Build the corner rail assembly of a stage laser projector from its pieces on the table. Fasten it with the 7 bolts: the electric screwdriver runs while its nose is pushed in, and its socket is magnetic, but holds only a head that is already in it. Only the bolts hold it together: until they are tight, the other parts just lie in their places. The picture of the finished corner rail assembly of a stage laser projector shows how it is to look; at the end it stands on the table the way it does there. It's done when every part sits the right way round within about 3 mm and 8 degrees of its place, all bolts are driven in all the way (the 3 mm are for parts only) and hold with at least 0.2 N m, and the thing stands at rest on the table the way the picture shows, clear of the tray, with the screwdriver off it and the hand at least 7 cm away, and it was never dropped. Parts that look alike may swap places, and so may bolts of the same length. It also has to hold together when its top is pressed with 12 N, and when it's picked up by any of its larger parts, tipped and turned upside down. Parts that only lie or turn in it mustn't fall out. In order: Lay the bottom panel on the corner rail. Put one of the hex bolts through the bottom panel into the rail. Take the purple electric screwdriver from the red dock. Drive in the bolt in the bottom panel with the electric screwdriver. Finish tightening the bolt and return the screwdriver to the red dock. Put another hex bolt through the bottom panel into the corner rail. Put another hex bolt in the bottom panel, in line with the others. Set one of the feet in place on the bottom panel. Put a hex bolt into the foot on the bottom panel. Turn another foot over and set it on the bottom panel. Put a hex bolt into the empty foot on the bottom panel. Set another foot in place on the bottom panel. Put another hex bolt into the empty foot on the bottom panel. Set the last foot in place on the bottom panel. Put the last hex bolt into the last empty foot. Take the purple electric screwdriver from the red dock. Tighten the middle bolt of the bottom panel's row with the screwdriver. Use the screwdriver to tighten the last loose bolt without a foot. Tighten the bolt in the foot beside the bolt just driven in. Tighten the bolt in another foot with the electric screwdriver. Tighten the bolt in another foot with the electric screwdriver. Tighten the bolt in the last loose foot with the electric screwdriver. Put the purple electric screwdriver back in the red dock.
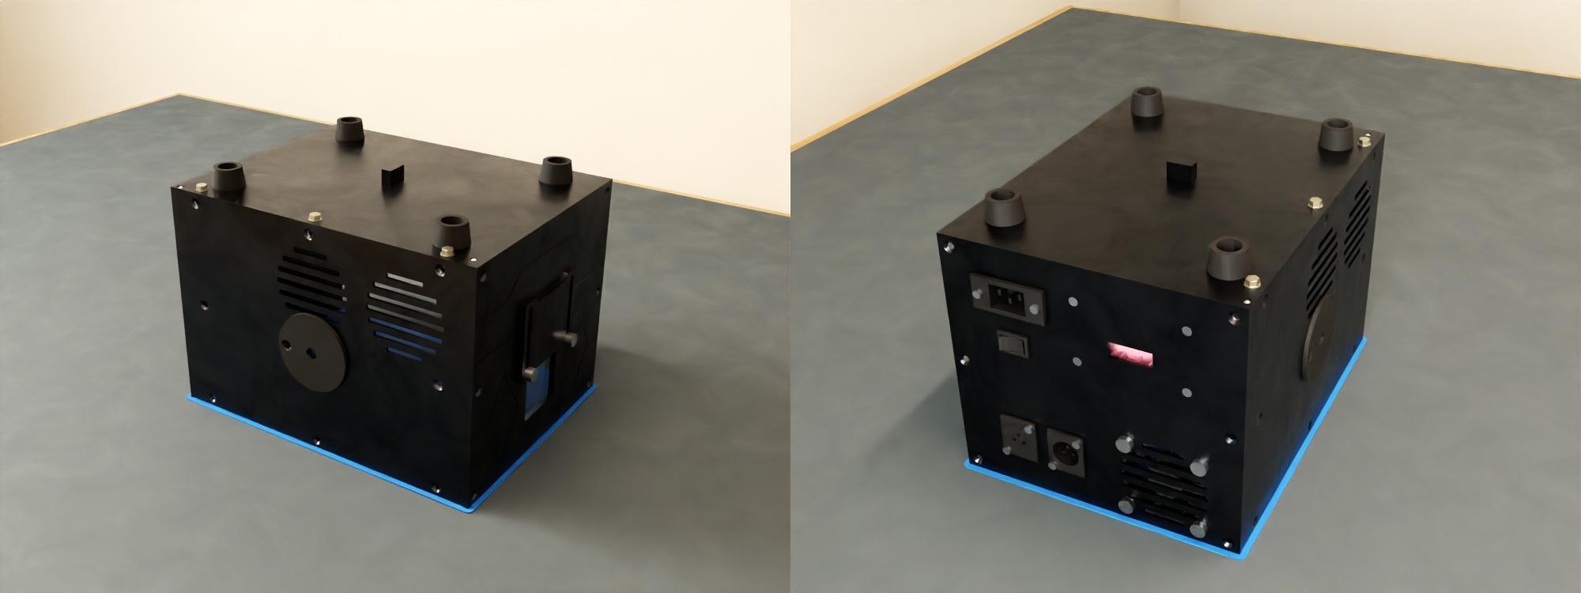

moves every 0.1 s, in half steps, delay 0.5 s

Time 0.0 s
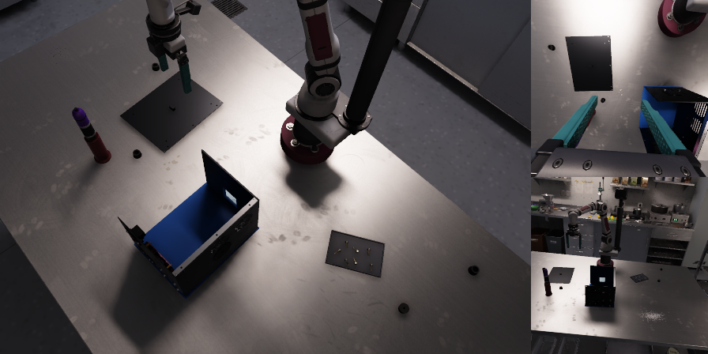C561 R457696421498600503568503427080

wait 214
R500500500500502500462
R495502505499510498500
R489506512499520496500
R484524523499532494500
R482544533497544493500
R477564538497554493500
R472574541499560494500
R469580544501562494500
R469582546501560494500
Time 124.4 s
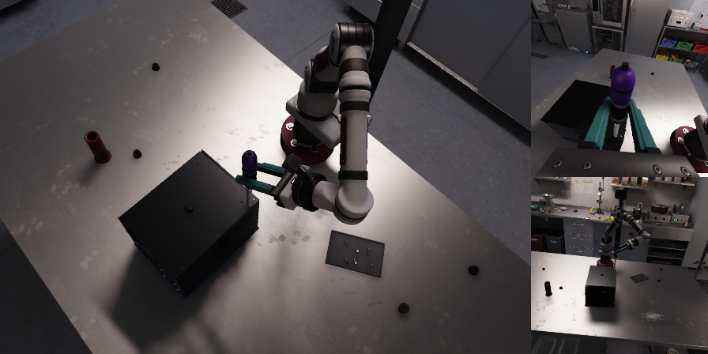C561 R498688356426547548554500584030

R417500478
R421504479
R441512490
R464520504
R483520510
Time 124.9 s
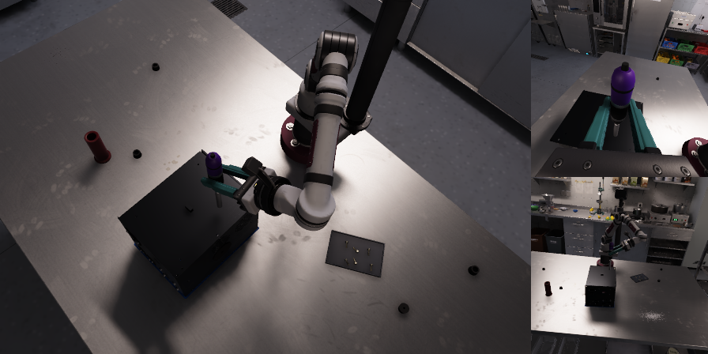C561 R479685352426547549555500584030

R491514510
R498506508
R503502505
R503500503
R503500503
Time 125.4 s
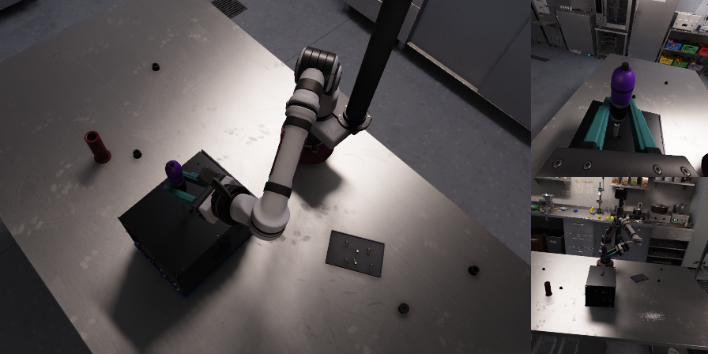C561 R462688349426547548554500584030

R501500504
R503500505
R503498505
R503498503
hold
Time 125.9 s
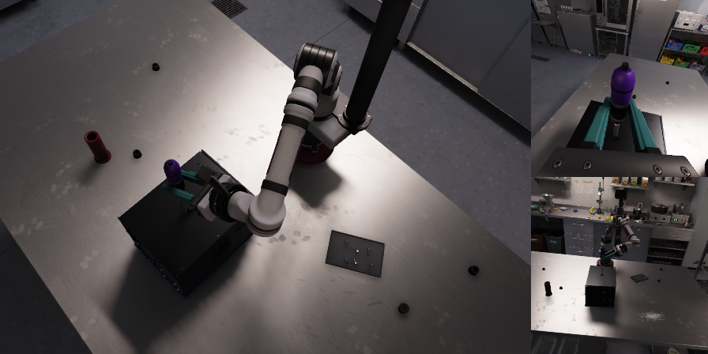C561 R461689351426547548554500584030

R501500502
hold
hold
hold
hold
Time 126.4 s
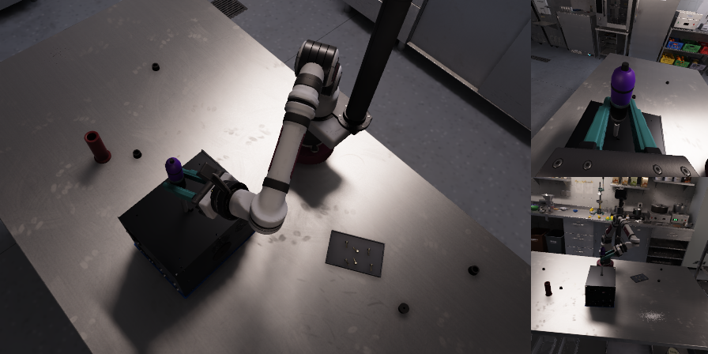C561 R462689352425546547554501584030

hold
hold
hold
hold
hold
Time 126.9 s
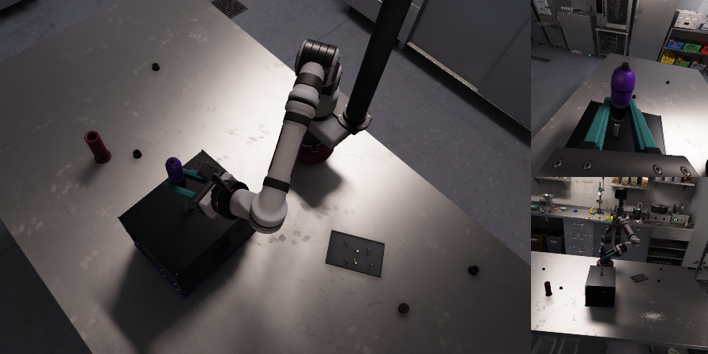C561 R462689352425547547554501584030

hold
hold
hold
hold
hold
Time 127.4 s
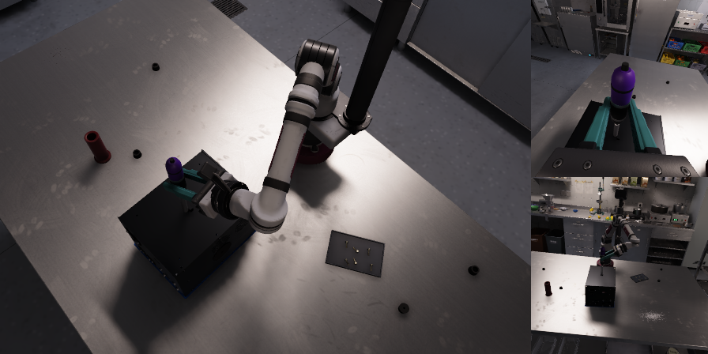C561 R462689352425547547554501584030

hold
hold
hold
hold
hold
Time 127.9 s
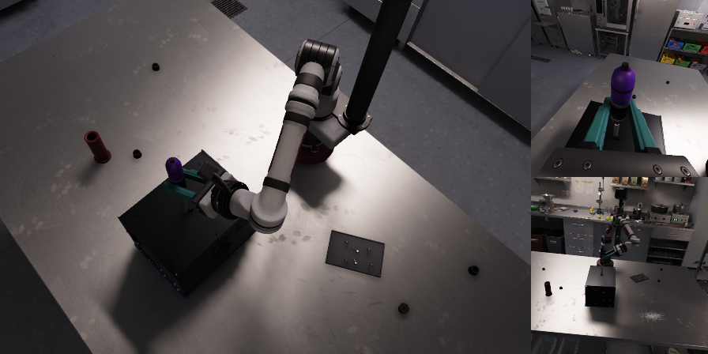C561 R462689352425547547554501584030

hold
hold
hold
hold
hold
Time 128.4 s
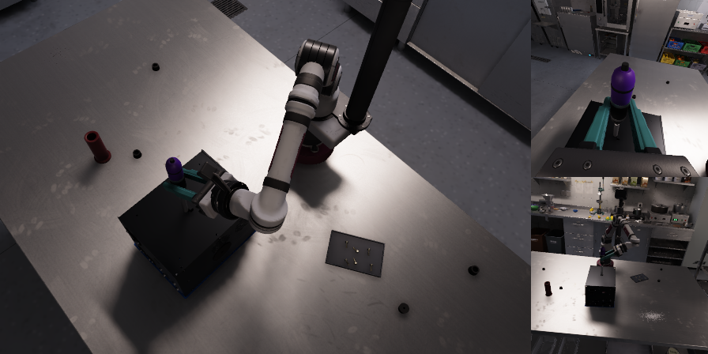C561 R462689352425547547554501584030

hold
hold
hold
hold
hold
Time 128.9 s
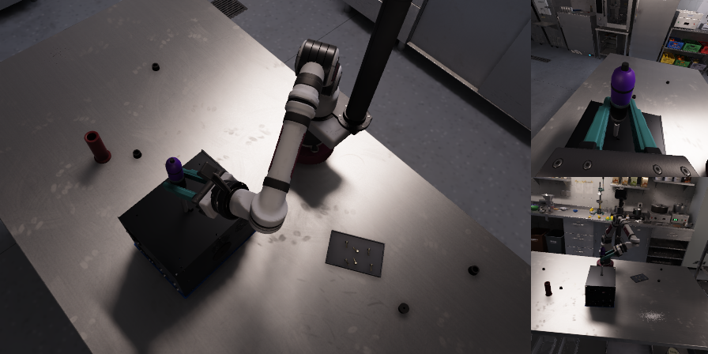C561 R462689352425547547554501584030

hold
hold
hold
hold
hold
